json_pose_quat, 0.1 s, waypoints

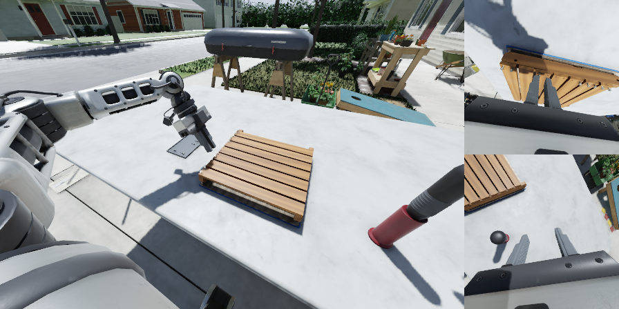R 490 -245 301, 56 26 -79, 82 -31 48, 52. L 444 296 89, 2 -53 -85, 100 3 1, 11. Base. Head 28 40. Camera 115 40 401, 68 36 -64, 47 -88 0
{"right": {"position": [0.490, -0.245, 0.301], "rotation": [0.074, 0.743, 0.583, 0.319], "gripper": 0.052}, "left": {"position": [0.444, 0.296, 0.089], "rotation": [0.201, 0.672, 0.688, -0.188], "gripper": 0.011}, "base": [0.000, 0.000, 0.000], "head": [0.489, 0.700]}

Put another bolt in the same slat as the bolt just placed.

{"right": {"position": [0.489, -0.245, 0.301]}, "left": {"position": [0.455, 0.307, 0.084], "rotation": [0.149, 0.690, 0.696, -0.130]}, "base": [0.000, 0.000, 0.001], "head": [0.470, 0.700]}
